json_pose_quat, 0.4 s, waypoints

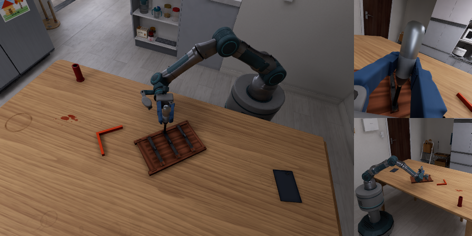R 586 -475 156, 91 40 -4, 40 -92 -1, 29. Base. Camera 1109 -304 887, -60 -12 -79, -31 95 9
{"arm": {"position": [0.586, -0.475, 0.156], "rotation": [0.145, -0.705, -0.146, -0.679], "gripper": 0.029}, "base": [0.000, 0.000, 0.000]}

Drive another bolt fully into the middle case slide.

{"arm": {"position": [0.586, -0.475, 0.158], "rotation": [0.144, -0.705, -0.147, -0.678], "gripper": 0.000}}
